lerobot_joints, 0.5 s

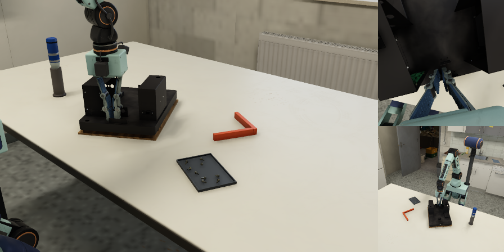R joints 11 23 2 125 -1 30 -42, 419 -65 61, 3 0 -100, 54 -84 2, 10. Torso joints 290. Base. Camera -203 -953 514, 66 62 -42, 69 -73 0
{"j1.pos": 11.4, "j2.pos": 23.2, "j3.pos": 1.9, "j4.pos": 125.2, "j5.pos": -0.9, "j6.pos": 29.9, "j7.pos": -41.7, "grip.pos": 7, "t1.pos": 289.6, "forward.pos": 0.0, "left.pos": 0.0, "turn_left.pos": 0.0}

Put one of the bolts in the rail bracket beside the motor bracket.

{"j1.pos": 11.4, "j2.pos": 23.4, "j3.pos": 1.8, "j4.pos": 125.2, "j5.pos": -0.9, "j6.pos": 29.8, "j7.pos": -41.8, "grip.pos": 7, "t1.pos": 289.6, "forward.pos": 0.0, "left.pos": -0.2, "turn_left.pos": 0.0}
